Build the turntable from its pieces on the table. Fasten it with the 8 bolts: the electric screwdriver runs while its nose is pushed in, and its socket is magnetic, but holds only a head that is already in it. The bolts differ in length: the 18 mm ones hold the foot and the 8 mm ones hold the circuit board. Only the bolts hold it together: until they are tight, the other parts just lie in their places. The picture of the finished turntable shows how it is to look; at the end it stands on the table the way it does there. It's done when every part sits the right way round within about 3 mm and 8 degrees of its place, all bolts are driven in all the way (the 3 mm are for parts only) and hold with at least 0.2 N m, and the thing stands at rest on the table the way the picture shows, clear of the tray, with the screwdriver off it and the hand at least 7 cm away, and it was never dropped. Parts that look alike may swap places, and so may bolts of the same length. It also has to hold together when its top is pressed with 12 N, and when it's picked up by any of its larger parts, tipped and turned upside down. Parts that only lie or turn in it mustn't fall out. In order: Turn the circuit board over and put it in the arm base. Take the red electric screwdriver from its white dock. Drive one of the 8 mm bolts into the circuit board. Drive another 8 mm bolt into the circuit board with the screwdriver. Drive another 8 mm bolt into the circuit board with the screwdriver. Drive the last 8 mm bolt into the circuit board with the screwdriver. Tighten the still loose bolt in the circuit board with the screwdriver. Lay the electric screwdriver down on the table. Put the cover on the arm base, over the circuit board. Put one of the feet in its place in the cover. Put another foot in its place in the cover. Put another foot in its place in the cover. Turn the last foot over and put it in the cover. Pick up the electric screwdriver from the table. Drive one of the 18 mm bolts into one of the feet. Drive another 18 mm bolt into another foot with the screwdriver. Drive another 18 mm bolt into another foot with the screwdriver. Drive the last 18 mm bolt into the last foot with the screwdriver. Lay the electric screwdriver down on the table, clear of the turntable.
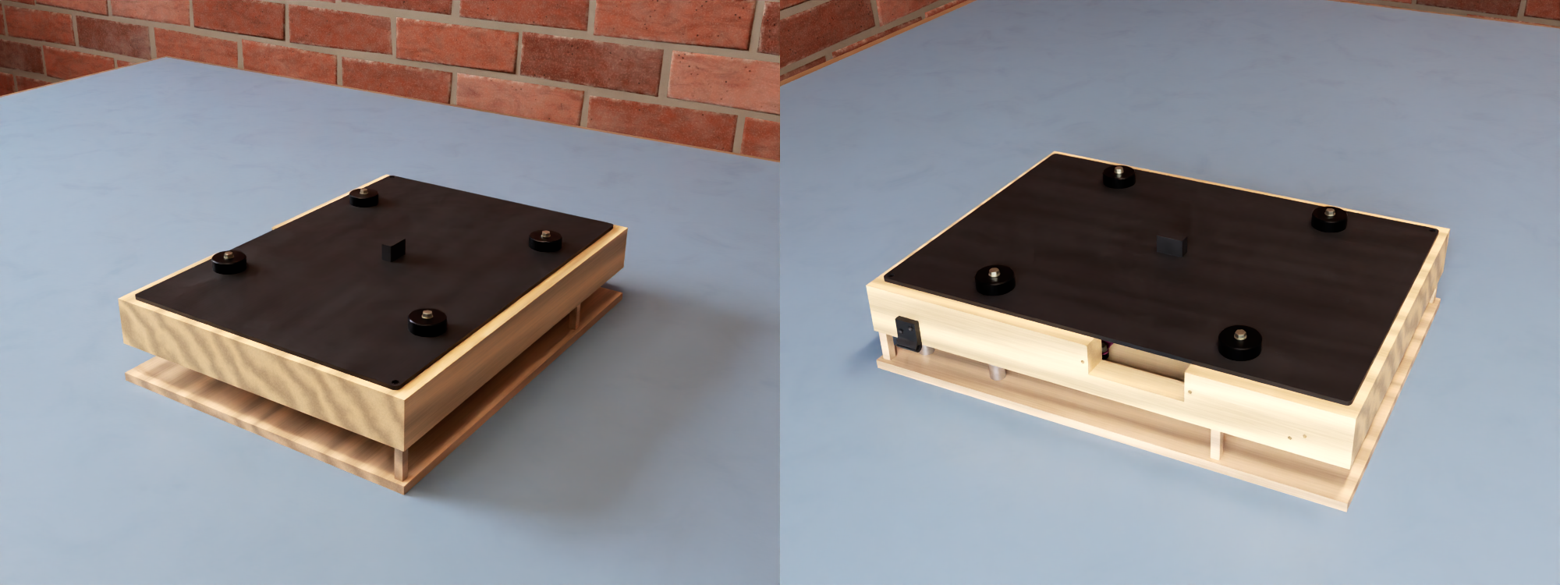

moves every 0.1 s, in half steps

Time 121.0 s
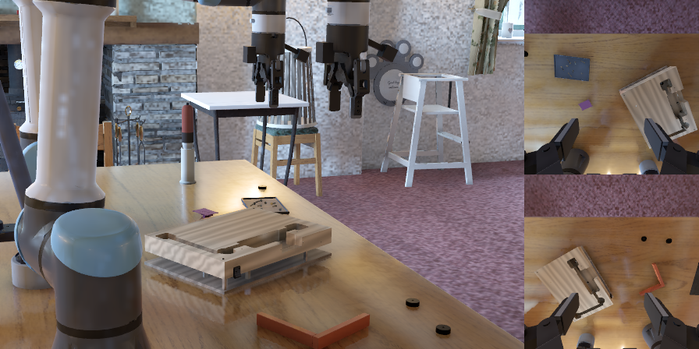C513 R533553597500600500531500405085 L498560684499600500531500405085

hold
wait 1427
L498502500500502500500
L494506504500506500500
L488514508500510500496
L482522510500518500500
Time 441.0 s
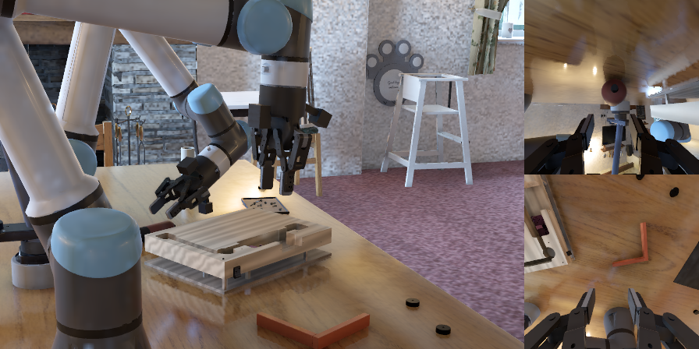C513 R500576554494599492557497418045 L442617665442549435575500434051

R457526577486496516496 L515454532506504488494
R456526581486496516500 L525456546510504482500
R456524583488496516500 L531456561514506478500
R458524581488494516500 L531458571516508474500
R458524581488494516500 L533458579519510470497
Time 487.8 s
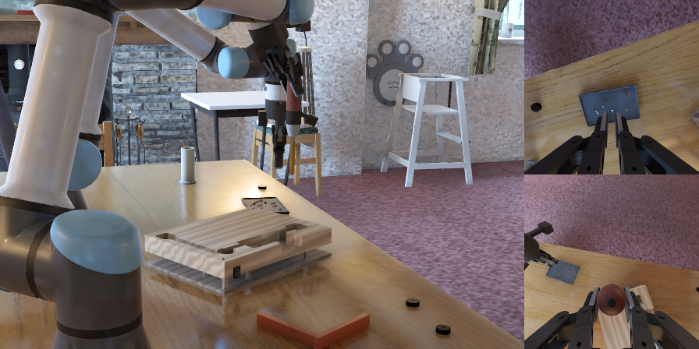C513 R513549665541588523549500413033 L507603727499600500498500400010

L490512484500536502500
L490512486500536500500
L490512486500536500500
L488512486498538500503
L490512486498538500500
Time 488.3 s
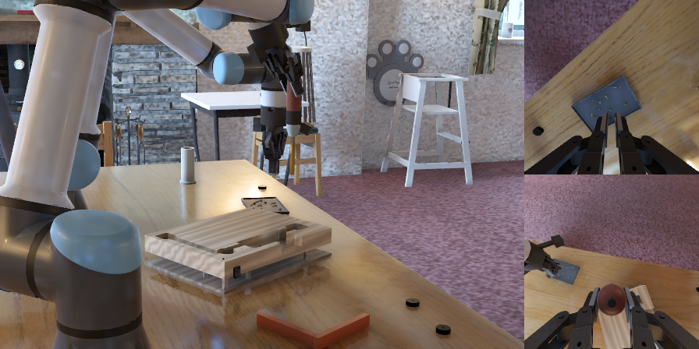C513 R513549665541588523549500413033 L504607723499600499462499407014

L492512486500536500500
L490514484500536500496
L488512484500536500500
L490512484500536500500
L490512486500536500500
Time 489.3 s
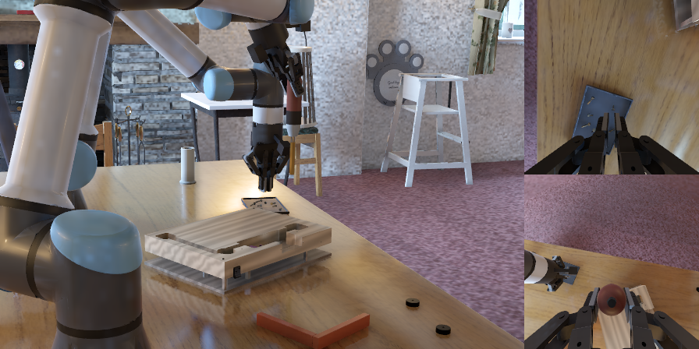C513 R513549665541588523549500413033 L499617715499600499412499452007

L494550494500518498500
L496546498
L498532498500502500500
L500516500
L500506500
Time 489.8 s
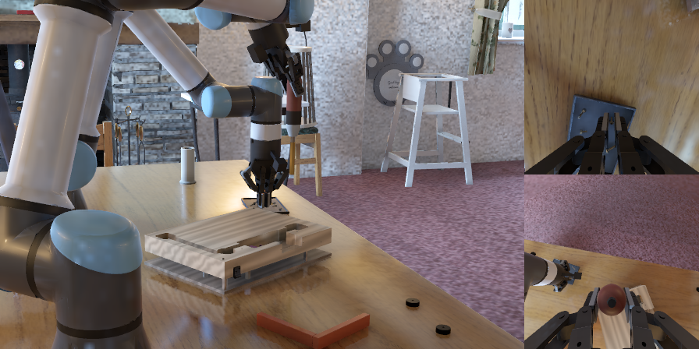C513 R513549665541588523549500413033 L499625714499600499410499457007

hold
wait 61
L500502500
L500506500
L500510500
L500510500
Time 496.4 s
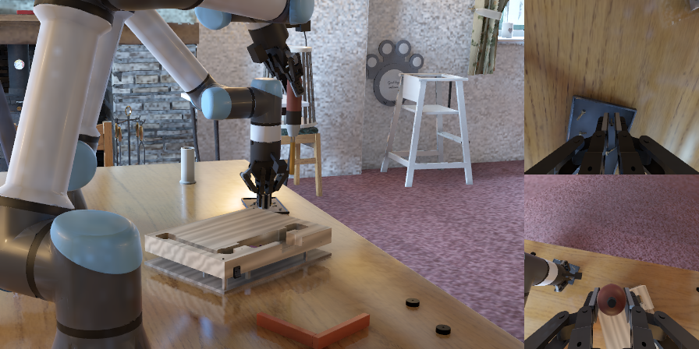C513 R513549665541588523549500413033 L498627714499600499410499457007

L500508500
L500508500
L500508500
L500508500
L500500500
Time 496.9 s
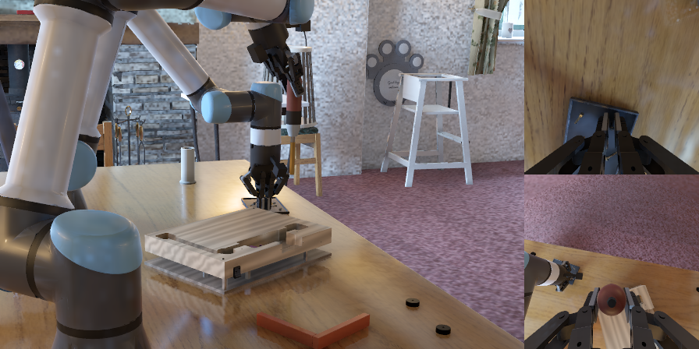C513 R513549665541588523549500413033 L499629714499600499410499457007

hold
hold
hold
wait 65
L500502500
hold
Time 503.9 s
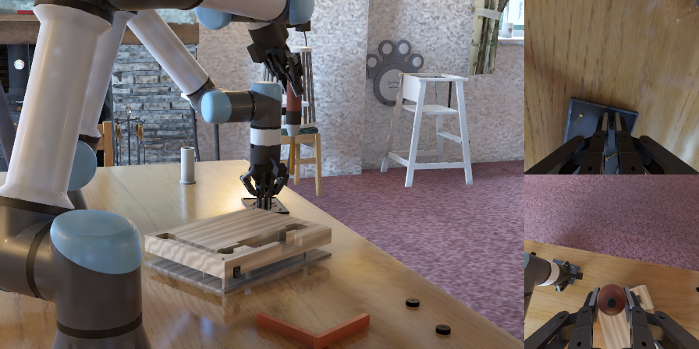C513 R513549665541588523549500413033 L498629714499600499410499457007

L500502500500500500493
hold
hold
hold
hold
L500492500
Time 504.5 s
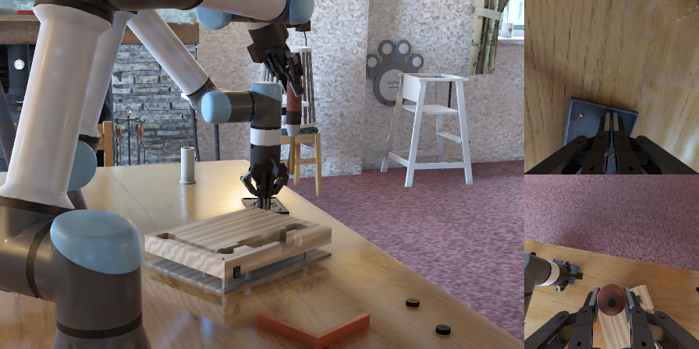C513 R513549665541588523549500413033 L499629714499600500410499457001

R498496500 L500478500
L502464496498494502500
L504458492494488504500
L506464488490482506500
L508478484486474510500
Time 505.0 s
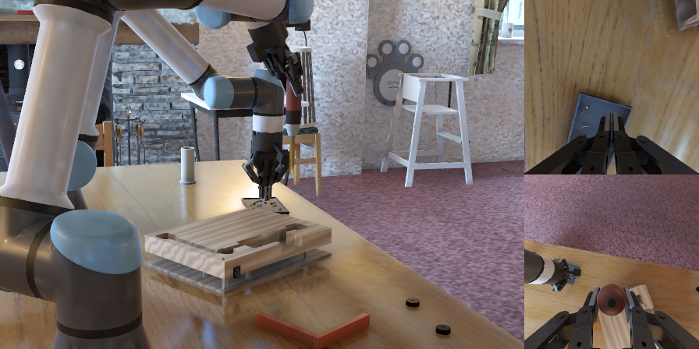C513 R512549665541588523549500413033 L499620713497600495414495450001

L508490482484472512500
L508494482484470512500
L510492482486470512500
L510492482486470514500
L508492482486470516500
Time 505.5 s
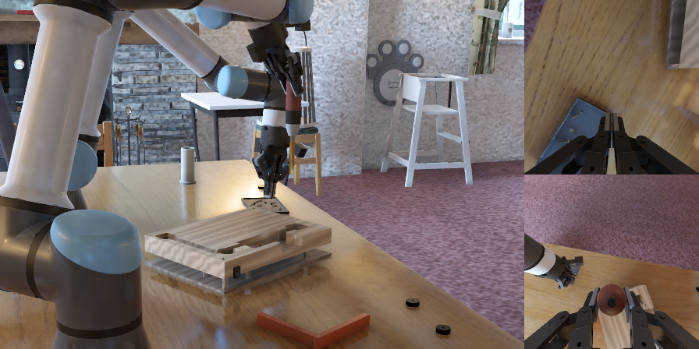C513 R512549665541588523549500413033 L502617708489597480433478429001

L508492482486470516500
L510492482488470516500
L510492480488472518500
L508492480488472520500
L508492482488472520500
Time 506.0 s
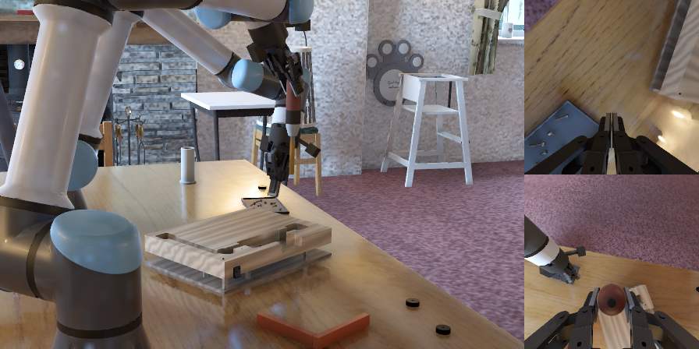C513 R512549665541588523549500413033 L504615702481592465460461417001

L510492482488472520500
L510494482490472522500
L510494482490472522500
L510494482490474522500
L510492484492474524500
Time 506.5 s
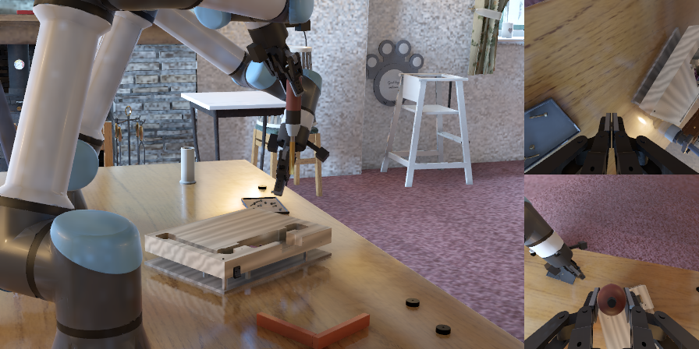C513 R512549665541588523549500413033 L507613697475583451492448415001

L508492482492474524500
L508492482492476524500
L510492482492476526500
L510492482491478528500
L508492482491478528500
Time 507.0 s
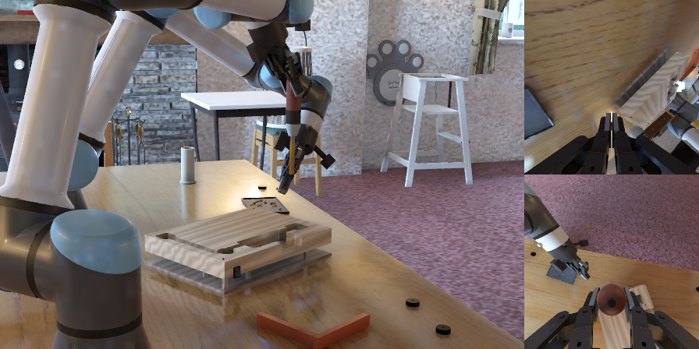C513 R512549665541588523549500413033 L510611693468573439525444421001

L508492480491478528500
L508492482493478528500
L510492482493480530500
L510492482493482530500
L508492482493482530500
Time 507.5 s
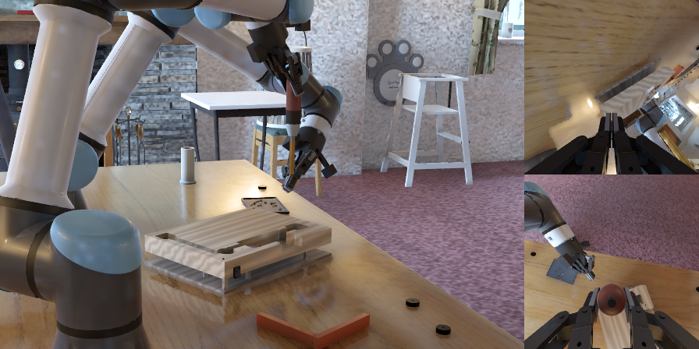C513 R512549665541588523549500413033 L512608688463559428554451432001

L510492482493482532500
L510492482495484532500
L510492482495484532500
L510492482495486532500
L510492482495486534500
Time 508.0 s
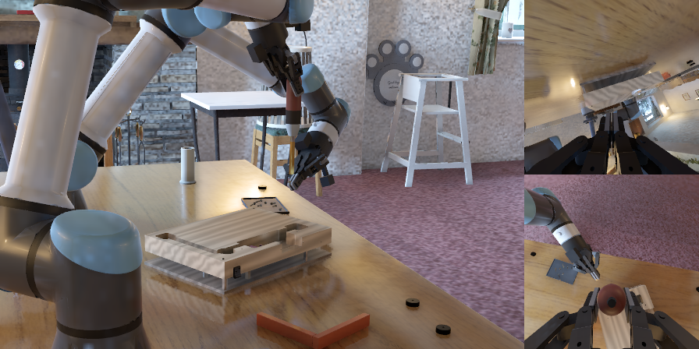C513 R512549665541588523549500413033 L515606683460546421575467443001

L508492480495488534500
L508492480495488534500
L506494476495488534500
L503496470495490532500
L493502460496494526500
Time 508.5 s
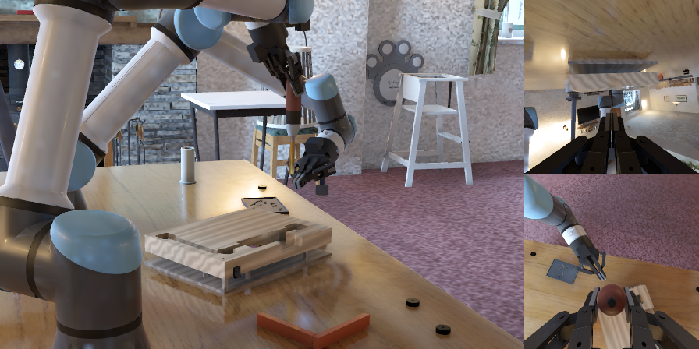C513 R512549665541588523549500413033 L517604676457528414588494453001

L485508454498496516500
L483508460500498508500
L487506472
L492504484
L496502496500500500500
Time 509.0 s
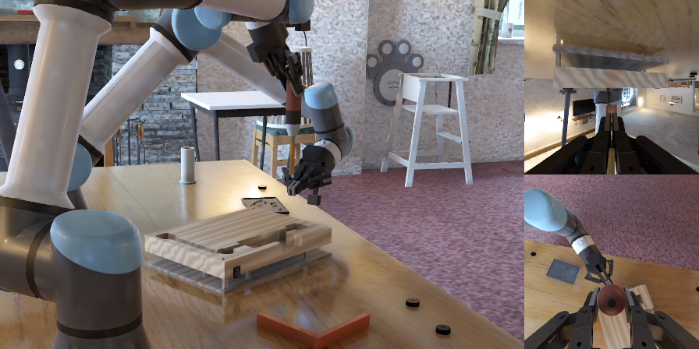C513 R512549665541588523549500413033 L514606667456524413589501455001

hold
hold
hold
hold
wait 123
R500504498
